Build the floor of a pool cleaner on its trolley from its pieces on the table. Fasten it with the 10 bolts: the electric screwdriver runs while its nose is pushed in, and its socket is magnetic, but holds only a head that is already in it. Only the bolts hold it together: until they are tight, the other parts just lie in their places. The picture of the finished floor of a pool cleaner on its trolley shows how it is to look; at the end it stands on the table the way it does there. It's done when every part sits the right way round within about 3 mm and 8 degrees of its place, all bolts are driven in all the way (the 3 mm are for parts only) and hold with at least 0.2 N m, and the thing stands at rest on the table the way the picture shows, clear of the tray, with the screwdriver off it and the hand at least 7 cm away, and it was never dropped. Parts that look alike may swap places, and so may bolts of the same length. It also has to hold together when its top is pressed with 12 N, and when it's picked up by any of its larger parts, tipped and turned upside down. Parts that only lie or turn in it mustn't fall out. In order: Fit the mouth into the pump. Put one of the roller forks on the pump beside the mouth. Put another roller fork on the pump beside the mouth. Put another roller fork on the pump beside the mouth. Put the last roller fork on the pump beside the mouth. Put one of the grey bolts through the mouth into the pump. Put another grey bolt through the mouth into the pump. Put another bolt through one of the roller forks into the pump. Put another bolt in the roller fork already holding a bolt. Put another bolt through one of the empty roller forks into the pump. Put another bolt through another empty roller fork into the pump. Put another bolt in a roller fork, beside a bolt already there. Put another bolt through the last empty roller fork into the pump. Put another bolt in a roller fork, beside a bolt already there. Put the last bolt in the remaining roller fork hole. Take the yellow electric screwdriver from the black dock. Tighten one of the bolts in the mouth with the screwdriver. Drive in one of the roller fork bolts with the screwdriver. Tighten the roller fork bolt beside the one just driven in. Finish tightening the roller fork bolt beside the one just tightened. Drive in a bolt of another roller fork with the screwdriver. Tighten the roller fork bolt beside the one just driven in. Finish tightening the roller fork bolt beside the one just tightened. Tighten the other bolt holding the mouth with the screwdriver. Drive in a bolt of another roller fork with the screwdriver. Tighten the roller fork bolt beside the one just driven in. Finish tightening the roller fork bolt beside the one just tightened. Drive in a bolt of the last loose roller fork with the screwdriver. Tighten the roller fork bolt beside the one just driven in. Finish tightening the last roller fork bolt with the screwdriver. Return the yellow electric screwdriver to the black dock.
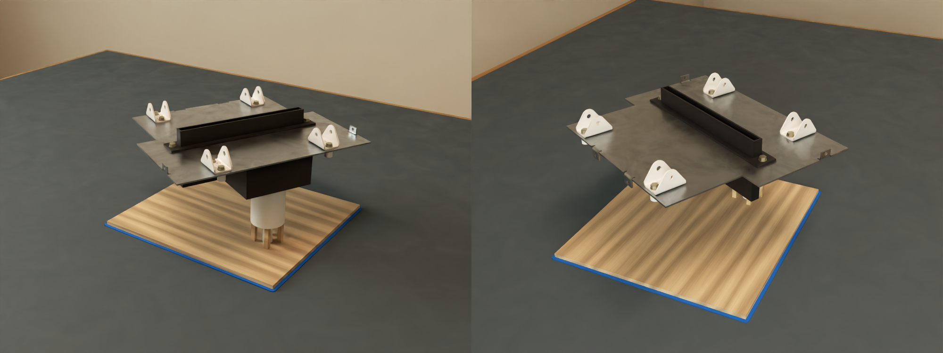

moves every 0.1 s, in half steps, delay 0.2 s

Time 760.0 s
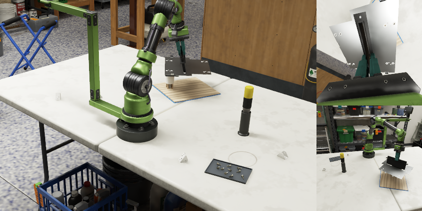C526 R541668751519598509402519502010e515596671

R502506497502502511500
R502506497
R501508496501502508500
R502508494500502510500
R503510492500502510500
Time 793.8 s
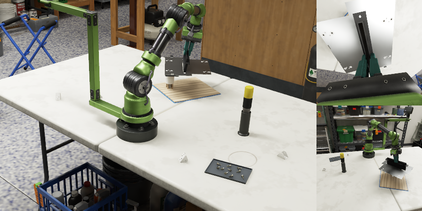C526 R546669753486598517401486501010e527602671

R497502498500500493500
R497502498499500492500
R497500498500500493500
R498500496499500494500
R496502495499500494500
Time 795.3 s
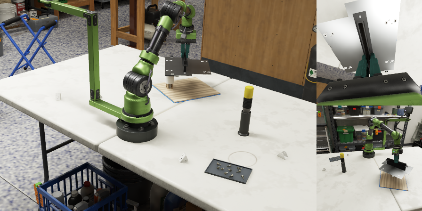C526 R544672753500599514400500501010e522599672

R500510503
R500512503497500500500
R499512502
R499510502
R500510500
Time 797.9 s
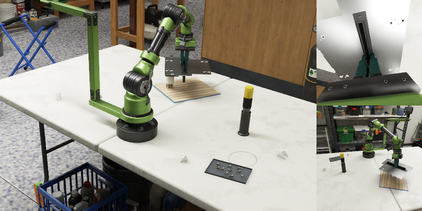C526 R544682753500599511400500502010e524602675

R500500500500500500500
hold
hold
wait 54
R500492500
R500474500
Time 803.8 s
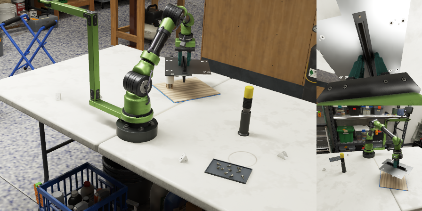C526 R544683753500599510400500501031e524602675

R487462498500500500520
R460464491
R430474484497498500500
R409484479497496500500
R399494477497496500500
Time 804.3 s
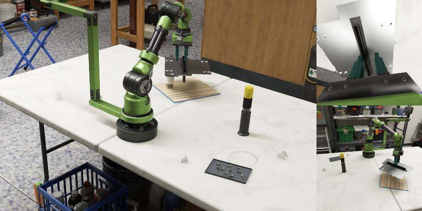C526 R536675751500600510400500501031e519598672

R395502474
R395506474497496500500
R396508477497496500500
R396508477497496500500
R394508476497496500500
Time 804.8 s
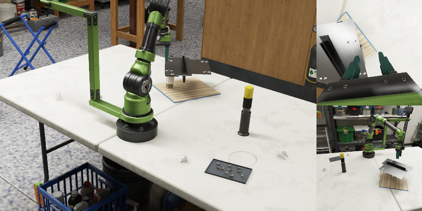C526 R505675744500600508400500497051e508591667

R394508476
R393508478499496502500
R396508477497496500500
R397506476497496500500e483500507
R395506474497496500500
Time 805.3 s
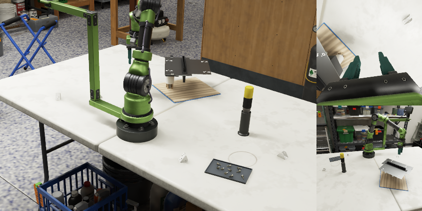C526 R480677738500600506400500494051e499589665

R395508474
R395508474497496500500
R397508476
R395508474499496502500
R395508474499496502500
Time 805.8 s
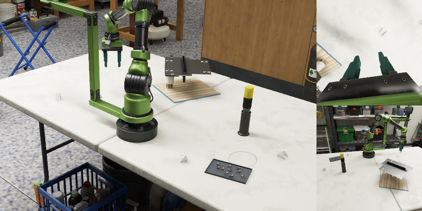C526 R449679729500600504400501491051e493591670

R397510473497496500500
R397510473497496500500
R397510473497496500500
R397514473
R400520475499496502500e449536537
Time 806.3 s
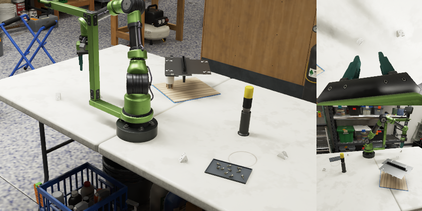C526 R421682722500600501401501487051e482596678

R404532476499496502500e455548549
R410544478497496500500e456560557
R417554478497496500500e456570557
R430560482e463572552
R452560488e476564544
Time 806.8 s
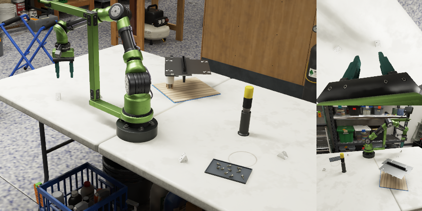C526 R397693715501600499401501484051e468610691

R475550494500498503500e488550533
R488530499e499532522
R497514500
R500504500500500500500
hold
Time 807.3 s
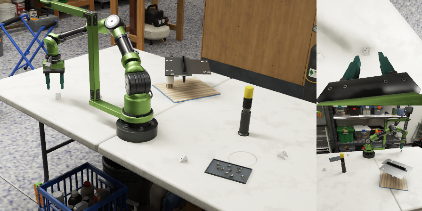C526 R392702713500600499401500483051e464621698

hold
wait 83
R502500501500500500488
R505508503500504500500
R511518505500508500500
R511526505500510500500
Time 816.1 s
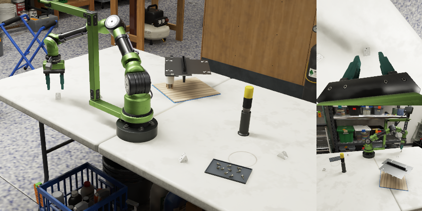C526 R392703714500600499401500484041e465621698

R507530505500508500500
R503532502
R502534501e499520512
R502528501
R500520500
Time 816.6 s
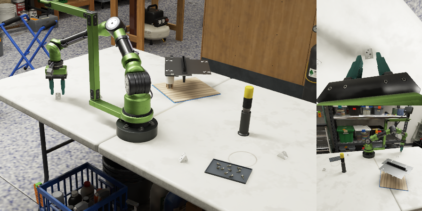C526 R394711715500600499401500489039e465625701

R500510500
hold
R500502500
R500500500500500500460
R500500500
hold
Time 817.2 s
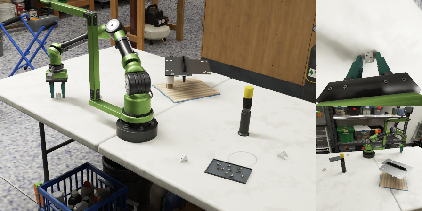C526 R394714715500600499401500489039e465626701

hold
hold
hold
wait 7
R500494500
R500478500
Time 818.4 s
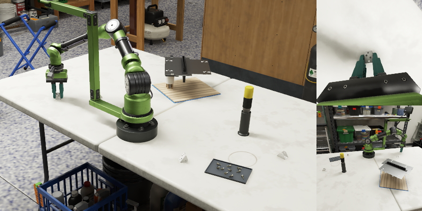C526 R394714715500600499401500489022e465626701

R498464499500506500500
R500464497500520500500
R501472496500534500500
R501486496500546500500
R501496496500554500500e503498500
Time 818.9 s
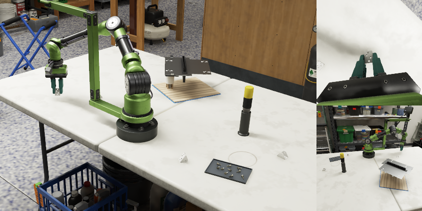C526 R394706714500600499400500508022e466622699

R502500494500556500500e509510509
R502504494500552500500
R501516496498536499500
R501524498500522500500
R500526500
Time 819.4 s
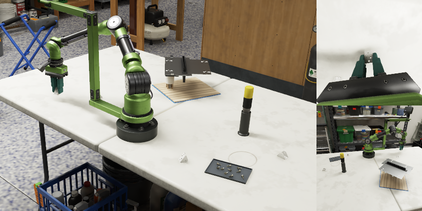C526 R395708713500600499412500548022e466623700

R500518500
R500508500
hold
hold
R500500500
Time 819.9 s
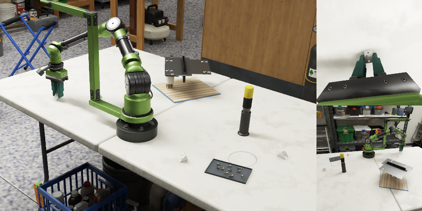C526 R395711713500600499413500550022e466624700

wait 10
R500506500499500502500
R500510500498500503500e507512510
R501512498
R500510500
R500506500
R500502500500500500515
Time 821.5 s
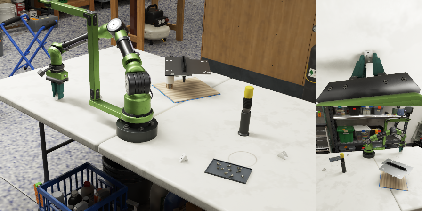C526 R395714713498600498414499550022e466626702

R500500500500500500512
hold
hold
hold
hold
hold
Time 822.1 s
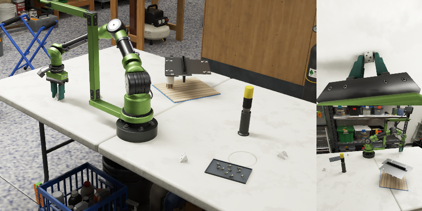C526 R395714713498600498414499550034e466626702

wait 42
R500490500
R500472500
R502460501501492498506
R504464505504476498500
R503476507507458497500
R504488508511448495500
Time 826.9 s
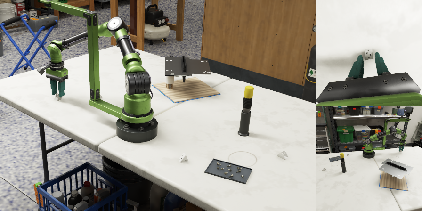C526 R395708713499600499411499546034e467623700

R504494508512444497500e502496497
R503496510513442499500
R501498508512442501500
R501496508512442501500
R500496510512442501500
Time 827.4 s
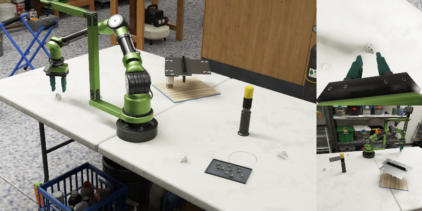C526 R396705715498600509400498498040e469620699

R501496508512442504500
R500496507512442504500e527498507
R500496507511442505500
R500498507510442507500
R500498507509442509500
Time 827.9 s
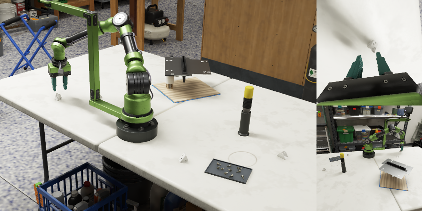C526 R396704717488598517416499446040e475619700

R499498504509442509500
R498498503507442510500
R499500502505442511500e542526520
R499502502505442511500
R500504500505442511500
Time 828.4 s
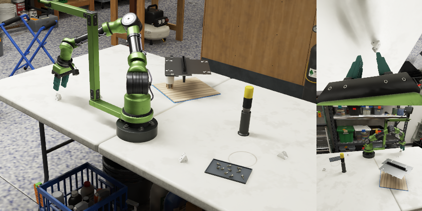C526 R395703719471595513456499410040e485622704

R500502500503442512500
R502502501501442513500e534552524
R502504501499442512500
R502504501497442510500
R501502498496442512500
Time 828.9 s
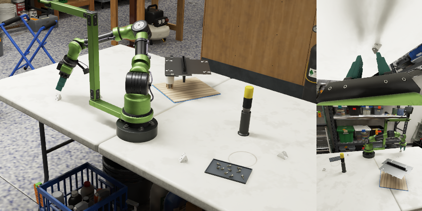C526 R395704719457590494513499401040e494633709

R501502498496440512500
R504502498496440512500e491550513
R504502498496440512500
R507504497495442511500
R507504497493444510500
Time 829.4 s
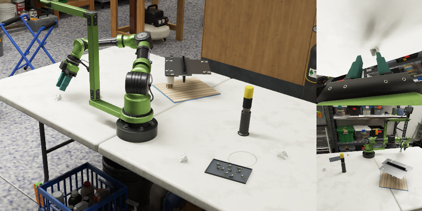C526 R396704719459585467563500422040e493646713

R506508495493452507500
R501512491495466504500
R497516490499482502500
R496512492
R498506499500500500500
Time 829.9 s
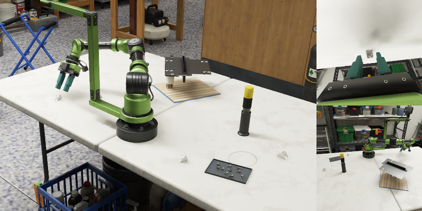C526 R397706717469580449586500449040e484650714

R500502500
hold
hold
hold
hold
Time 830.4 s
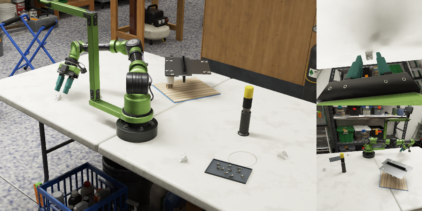C526 R397708717470580449586500450040e484651714

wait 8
R498502499
R498508496
R496514492
R494518491
R493518490
R494516491
R496512495
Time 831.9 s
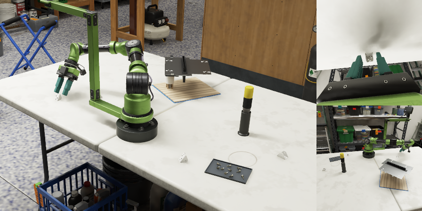C526 R396711715470580449586500450040e483653714

Re503510502
hold
hold
R500500500500500500460
hold
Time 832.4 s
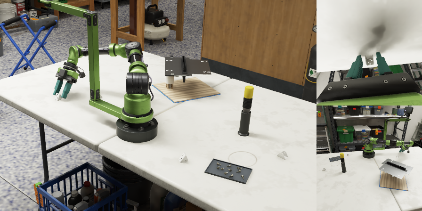C526 R395713714470580449586500450040e483654714

hold
hold
hold
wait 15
R500492500
R500474500
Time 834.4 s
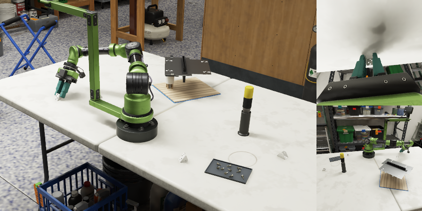C526 R395713714470580449586500450022e483654714

R508456503505504496500
R527440507515510489500
R548434512526516481500
R566432518533520474500e547404472
R578438521537522470500
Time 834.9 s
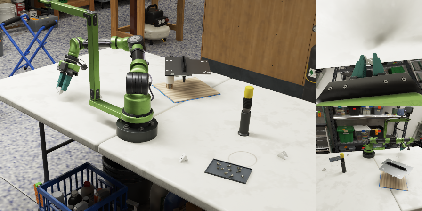C526 R401700716472587460583500444022e489641712

R587448523537522465500
R595460526536524464500
R602470529536524464500e526422447
R607480532534524463500
R609484534531524460500
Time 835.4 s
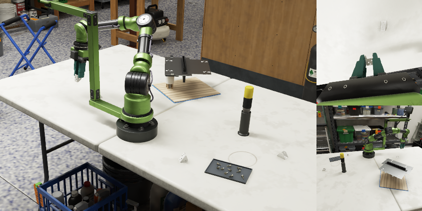C526 R424688723496600497569500427022e499616700

R612484533529524459500
R614484530526522457500e495458459
R613484527524524456500
R613482524523524455500
R613480521521524454500
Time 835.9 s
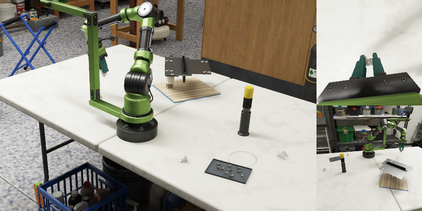C526 R454684731534592520551500414022e499603688

R615480518521524454500
R614478515519524452500e483492493
R613476510518524451500
R611476506513524450500
R610476505512524449500
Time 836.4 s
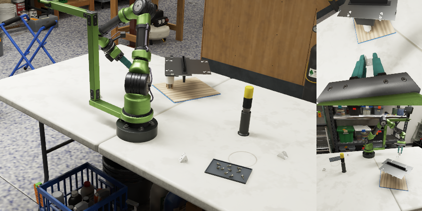C526 R484678736573565523531500405022e494599683

R608478501509524450500
R608480496506524450500
R606482492504522449500
R596486490502522452500e492532536
R577498489501518461500
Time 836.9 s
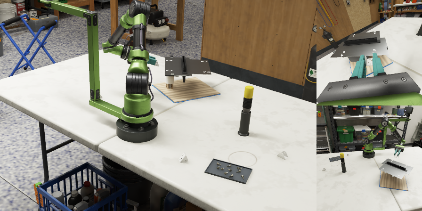C526 R516672736598519507507499400022e489603688

R553514491500512473500
R531524495500506483500
R513522499500504493500
R503516500
hold
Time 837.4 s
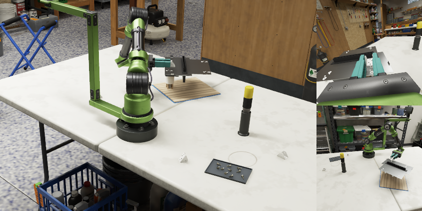C526 R526675735600501499499499400022e488611696

hold
hold
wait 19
R497502500
R493506500500498500500
R488512499502498501500
